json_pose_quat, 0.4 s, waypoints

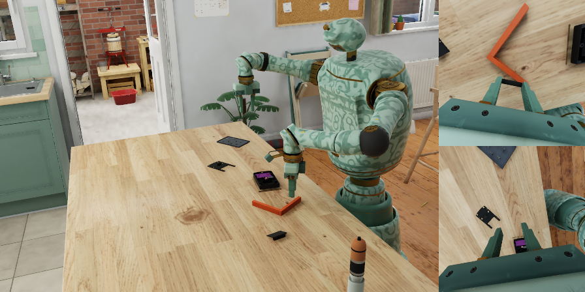R 445 -269 1011, 0 -1 -100, -100 9 0, 40. L 457 205 830, 0 0 -100, -54 -84 0, 42. Base. Camera 1084 1467 1566, -26 -89 -37, -95 30 -6
{"right": {"position": [0.445, -0.269, 1.011], "rotation": [0.002, 0.674, -0.739, 0.004], "gripper": 0.040}, "left": {"position": [0.457, 0.205, 0.830], "rotation": [0.000, -0.960, 0.280, -0.001], "gripper": 0.042}, "base": [0.000, 0.000, 0.000]}

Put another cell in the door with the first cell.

{"left": {"position": [0.463, 0.124, 0.832], "rotation": [-0.001, -0.860, 0.511, -0.002], "gripper": 0.032}}
